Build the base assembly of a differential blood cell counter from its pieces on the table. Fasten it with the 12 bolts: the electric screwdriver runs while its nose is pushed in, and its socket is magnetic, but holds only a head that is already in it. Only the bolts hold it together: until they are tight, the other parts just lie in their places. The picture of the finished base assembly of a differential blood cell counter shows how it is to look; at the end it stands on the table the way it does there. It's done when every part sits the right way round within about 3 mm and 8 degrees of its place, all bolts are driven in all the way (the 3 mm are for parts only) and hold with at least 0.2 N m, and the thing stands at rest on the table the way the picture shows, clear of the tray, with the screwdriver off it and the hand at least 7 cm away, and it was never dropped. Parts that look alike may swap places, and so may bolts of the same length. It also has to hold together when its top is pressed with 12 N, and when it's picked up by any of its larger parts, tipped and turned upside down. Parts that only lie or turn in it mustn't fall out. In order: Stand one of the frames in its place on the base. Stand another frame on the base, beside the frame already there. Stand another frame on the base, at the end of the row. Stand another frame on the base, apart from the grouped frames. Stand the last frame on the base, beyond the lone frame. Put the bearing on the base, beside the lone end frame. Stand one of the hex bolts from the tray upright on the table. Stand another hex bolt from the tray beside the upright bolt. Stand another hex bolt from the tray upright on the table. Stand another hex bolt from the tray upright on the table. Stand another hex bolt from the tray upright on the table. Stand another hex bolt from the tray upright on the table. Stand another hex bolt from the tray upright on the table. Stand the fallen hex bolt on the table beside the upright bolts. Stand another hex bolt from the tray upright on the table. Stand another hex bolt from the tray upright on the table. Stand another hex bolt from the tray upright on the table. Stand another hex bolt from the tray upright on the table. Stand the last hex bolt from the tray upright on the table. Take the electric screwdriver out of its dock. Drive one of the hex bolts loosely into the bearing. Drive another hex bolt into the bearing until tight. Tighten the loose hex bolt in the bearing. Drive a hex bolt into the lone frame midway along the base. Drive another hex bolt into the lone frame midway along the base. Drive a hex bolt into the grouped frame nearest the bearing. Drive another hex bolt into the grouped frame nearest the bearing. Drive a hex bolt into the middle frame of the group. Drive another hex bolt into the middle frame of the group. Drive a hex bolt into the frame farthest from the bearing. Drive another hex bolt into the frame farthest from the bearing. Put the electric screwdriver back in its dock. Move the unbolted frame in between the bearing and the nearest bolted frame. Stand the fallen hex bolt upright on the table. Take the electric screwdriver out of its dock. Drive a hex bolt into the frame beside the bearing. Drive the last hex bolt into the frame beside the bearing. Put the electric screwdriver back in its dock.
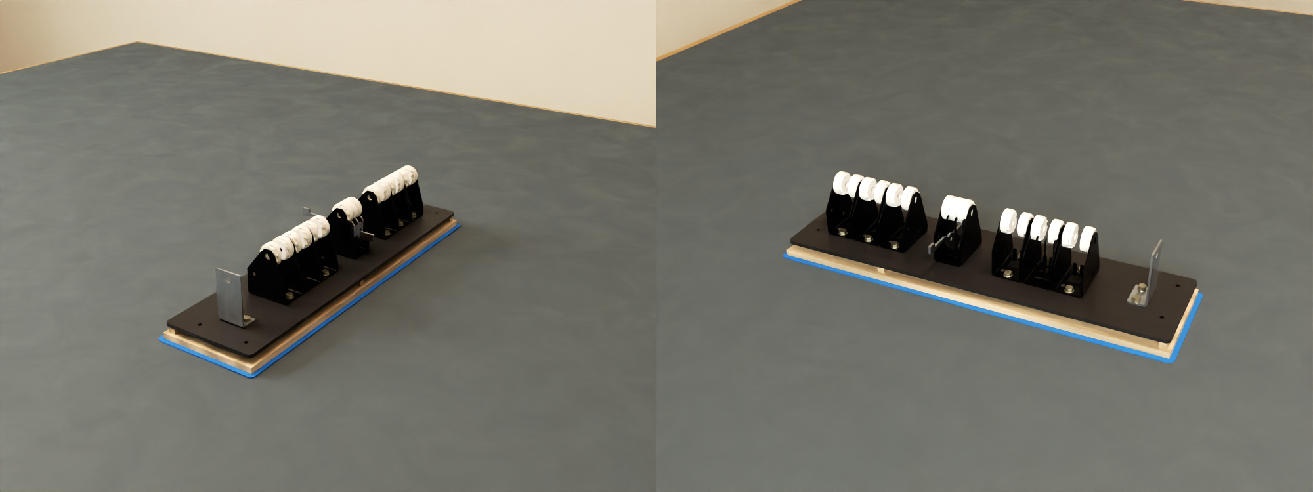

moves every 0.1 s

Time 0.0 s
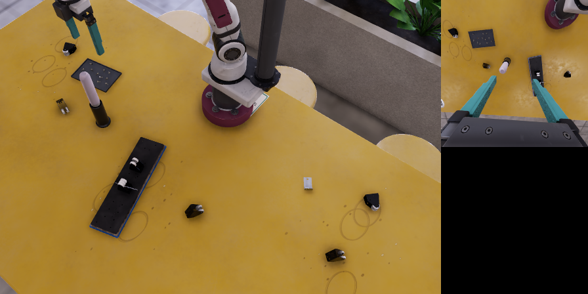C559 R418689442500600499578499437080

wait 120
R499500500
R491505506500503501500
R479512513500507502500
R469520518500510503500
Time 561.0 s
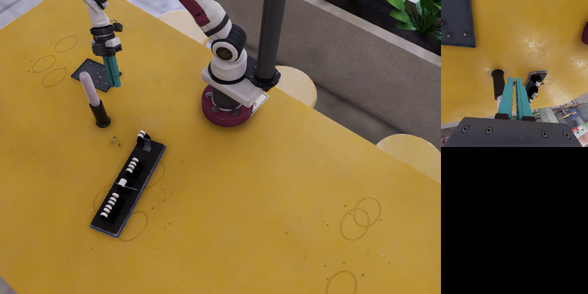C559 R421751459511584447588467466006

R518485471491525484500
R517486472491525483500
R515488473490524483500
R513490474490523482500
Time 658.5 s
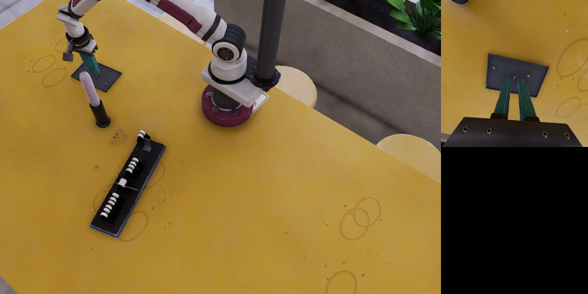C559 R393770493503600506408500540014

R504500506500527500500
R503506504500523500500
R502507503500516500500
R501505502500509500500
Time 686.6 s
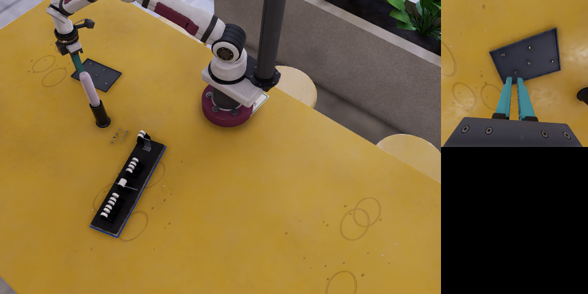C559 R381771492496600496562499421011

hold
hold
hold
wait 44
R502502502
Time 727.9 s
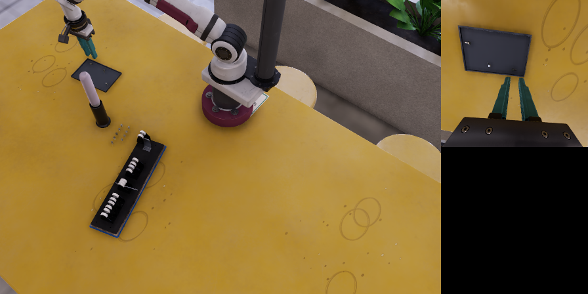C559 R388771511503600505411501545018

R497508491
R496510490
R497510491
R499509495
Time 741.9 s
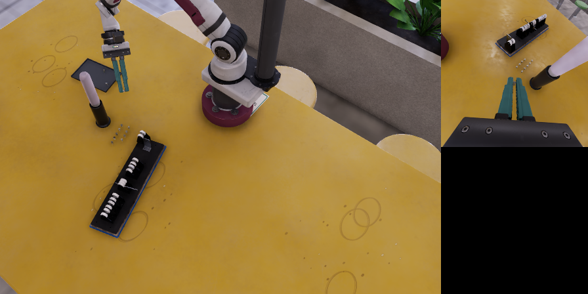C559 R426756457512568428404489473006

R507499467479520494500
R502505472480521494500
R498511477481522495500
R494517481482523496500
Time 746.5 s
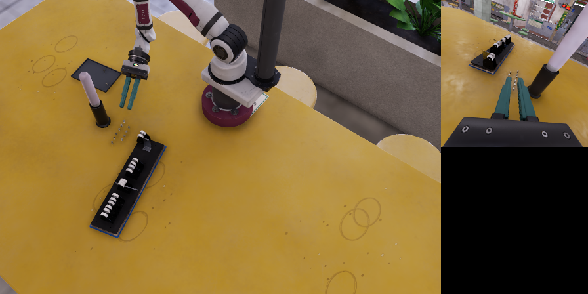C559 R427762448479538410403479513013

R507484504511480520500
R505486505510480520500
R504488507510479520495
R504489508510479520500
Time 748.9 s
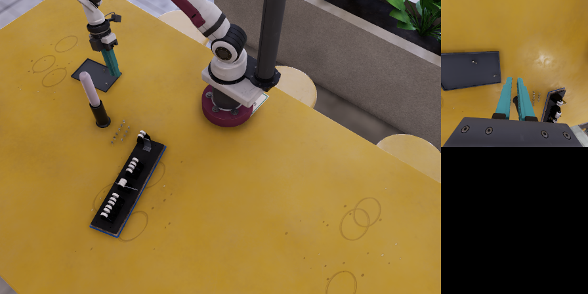C559 R413763482513595471585474454011

R478511518509474512500
R478510519509474511500
R478511518509474511500
R479512517509475510500
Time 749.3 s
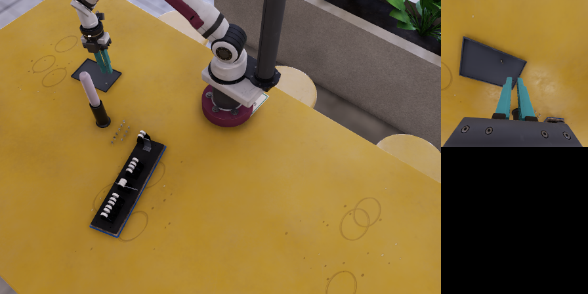C559 R405768490506599486599492487011

R482511514508479508500
R487508509506486506500
R493504504503493504500
hold
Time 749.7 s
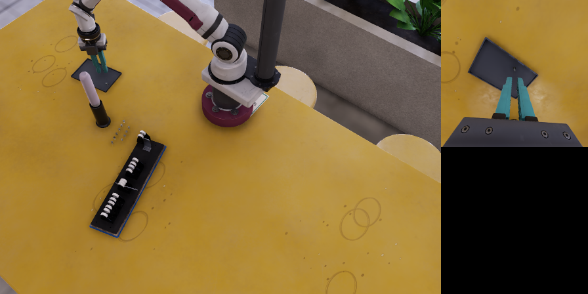C559 R400771493501600493600499505011

R499500501
R500500500501500500500
R500500500
hold
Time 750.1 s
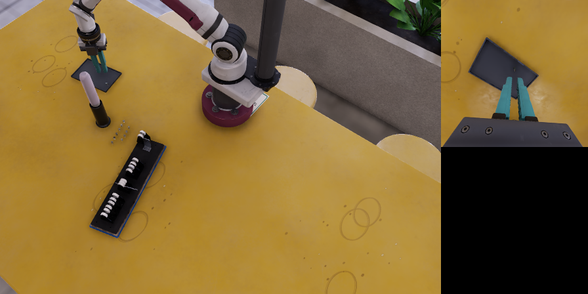C559 R400771493501600494600499505011

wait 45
R500501502
R499504506
R499506510
R499508512
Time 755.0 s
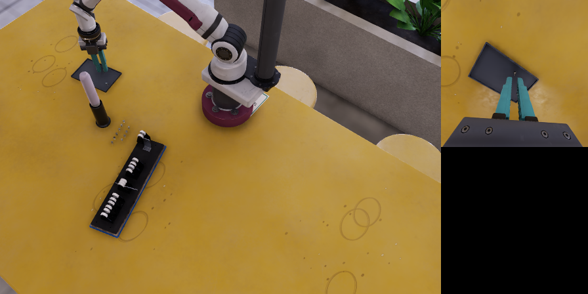C559 R400773496501600494600499505011

R500510511
R499510508
R499508504
R500505502
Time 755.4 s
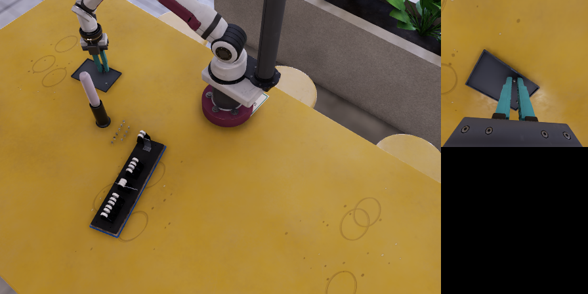C559 R399776498501600494600499505011

R500503501
hold
hold
R500501500500500500496
hold
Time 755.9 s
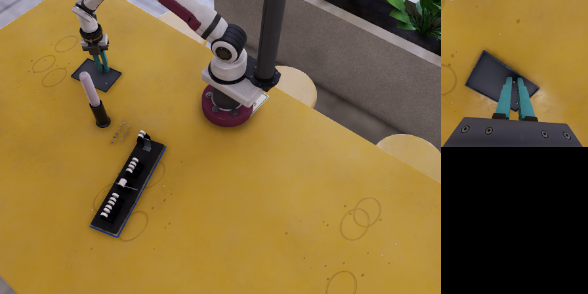C559 R399777499501600494600499505010

hold
R500501500500500500497
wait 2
R500500500500500500505
R500496499
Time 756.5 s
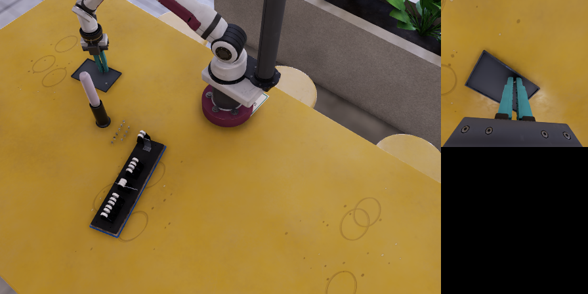C559 R399777499501600494600499505006

R499494497
R497494493
R495497490
R495500488
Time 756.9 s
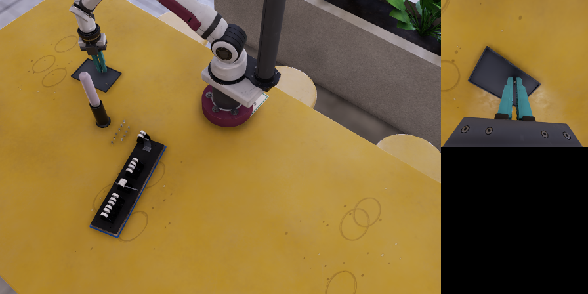C559 R398775496501600494600499505006

R496503490
R498505494
R499505497
R499504499
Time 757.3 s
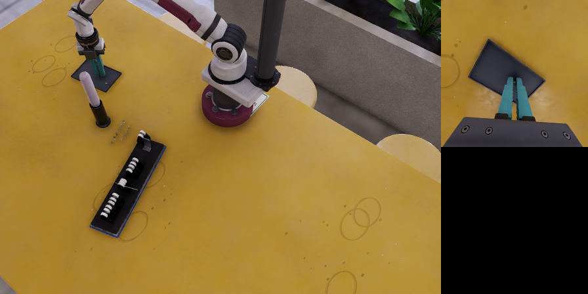C559 R397776493501600494600499505006

R499503499500501500514
R500501500500501500505
hold
hold
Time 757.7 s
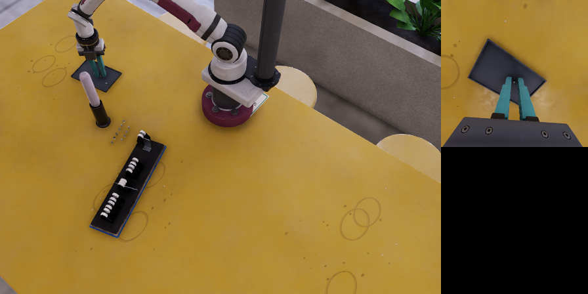C559 R397777493501600494600499504011

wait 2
R500500500
R500496500
R500492499500499500500
R501488498500497500500
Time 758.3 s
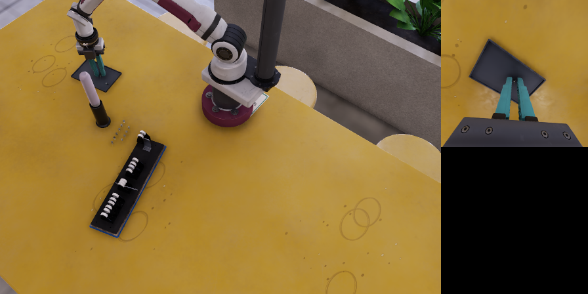C559 R397775493501600494600499504011

R501488496500493500500
R502491493500488500500
R502495492500486500500
R501498494
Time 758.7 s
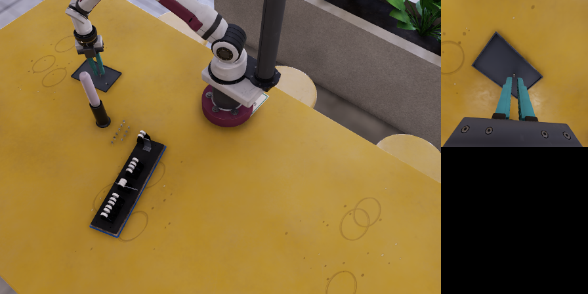C559 R398771491502600494598500519011

R500499498499497500500
hold
R500500500
hold
hold
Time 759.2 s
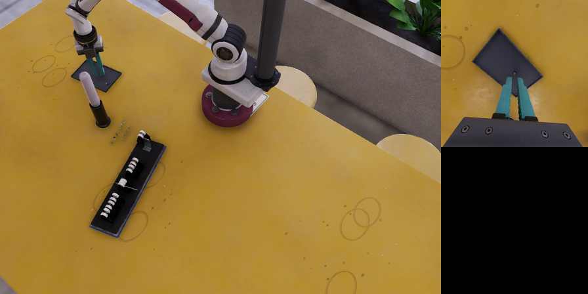C559 R398771490502600493598500521011

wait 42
R500501501
R499505506500502500500
R498508510500504500500
R497510509500504500500
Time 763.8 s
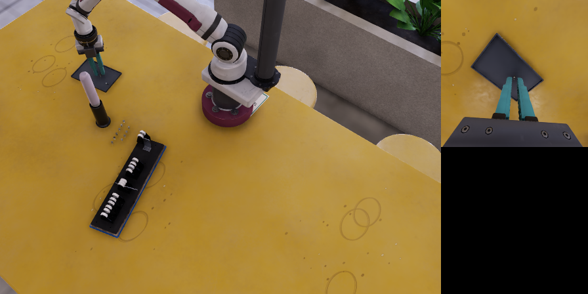C559 R397773493502600493598500518011

R497509507501503500500
R498509504501502500500
R499507502
hold
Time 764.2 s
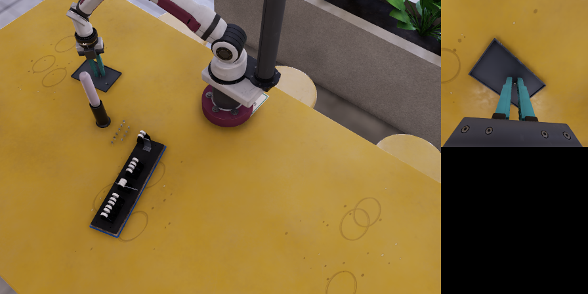C559 R397777494502600494599499516011

hold
hold
R500500500500500500489
hold
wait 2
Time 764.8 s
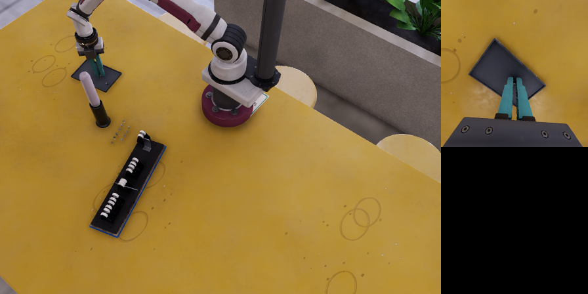C559 R397777494502600494599499516006

hold
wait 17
R500498500
R502492499499501500500
R506487497498505498500
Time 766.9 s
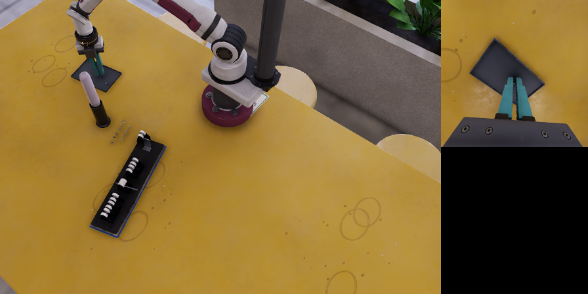C559 R397775494501600493599500515006

R513484491495512495500
R519484485493518493500
R523487481491523491500
R525490480490525489500
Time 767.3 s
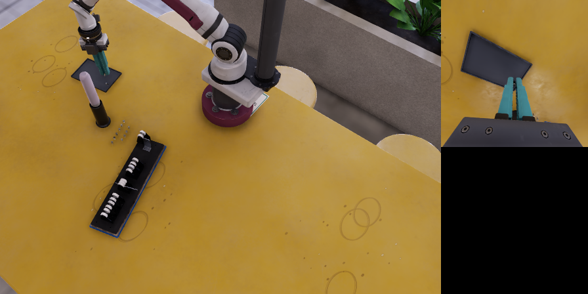C559 R405769488508598482599490488006

R526490479490526488500
R525490479491526488500
R523490479491526487500
R522490479491525486500
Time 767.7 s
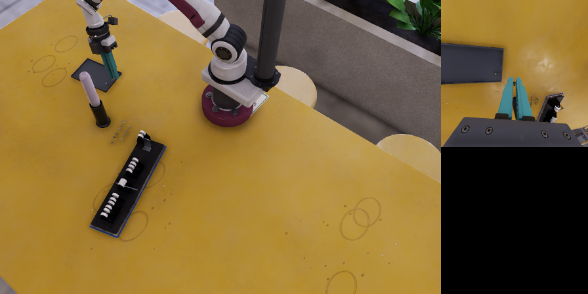C559 R414765479514593466585471456006

R521489478491525486500
R520489478492525486500
R518489478492525485500
R517490479492525484500
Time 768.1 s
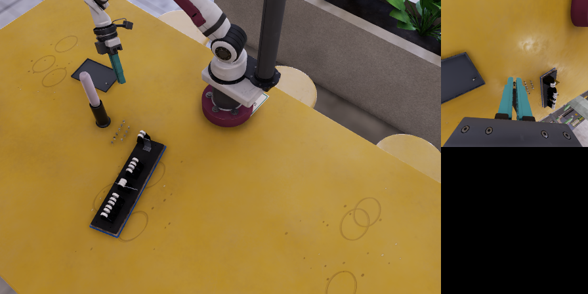C559 R422760470517586451558451435006

R516490479492525484500
R514490479492524484500
R512491480493523484500
R511493481493523483500
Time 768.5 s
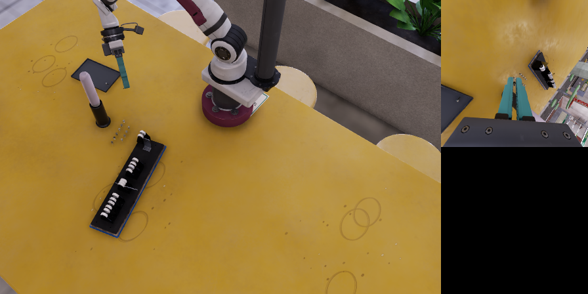C559 R428756462517576438521436426006

R510494481493523482500
R509495481492523482500
R508496483492523482500
R506498484493522482500
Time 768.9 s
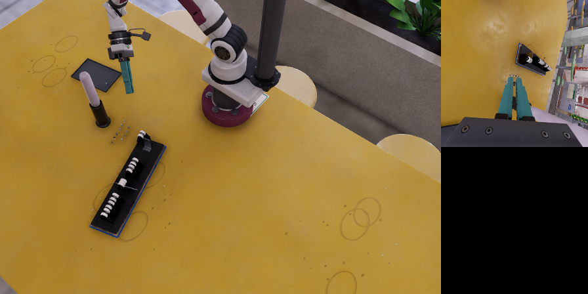C559 R431754455512566425480428434006

R505499484493521482500
R504500485493521482500
R503501486492521481500
R502502487492521481500
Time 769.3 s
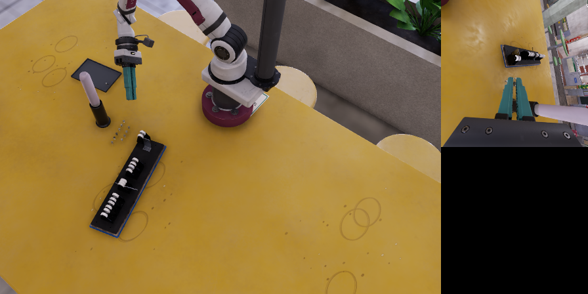C559 R432755449505555417443433452006

R500504488492521481500
R499506489492521481500
R499508490492520480500
R499509490492519480500
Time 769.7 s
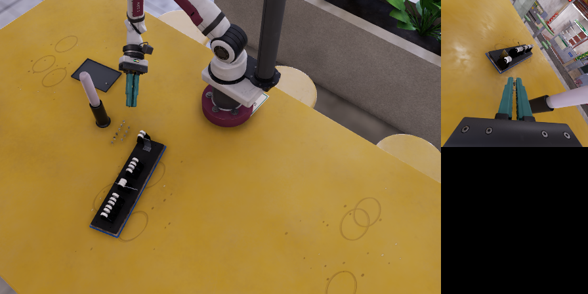C559 R432757444494545411416449480006

R498510491491519480500
R497512493491519480500
R496513495491520480500
R495514496491519480500
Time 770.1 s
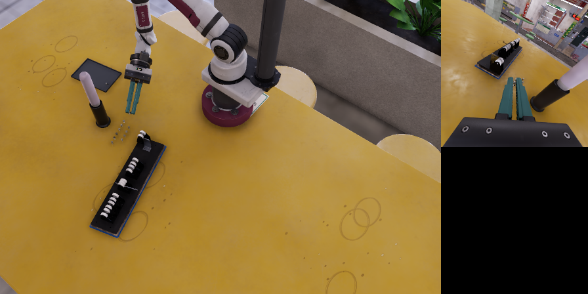C559 R430762442481537409404475510006

R495517497491518481500
R496519499491516483500
R497520500494512487500
R499519500497507492500
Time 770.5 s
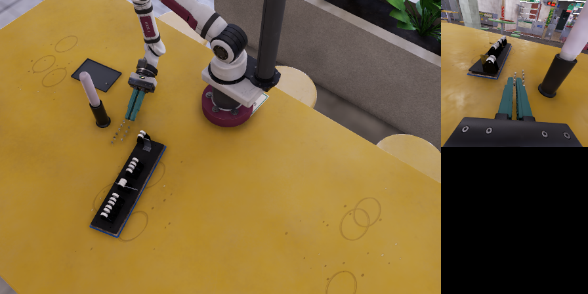C559 R429770441471532410405498530006

R500516500499503496500
R500512500500501499500
R499507500
R500504500
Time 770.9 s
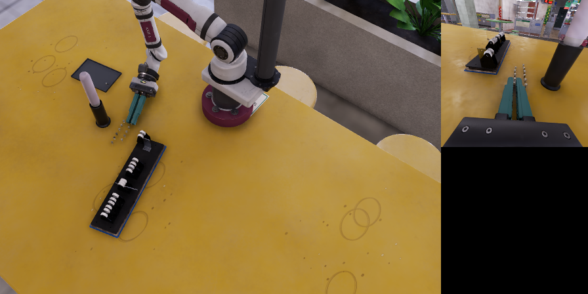C559 R429775441470532410405500532006

hold
hold
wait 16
R500501500500500500514
R500501500500500500507
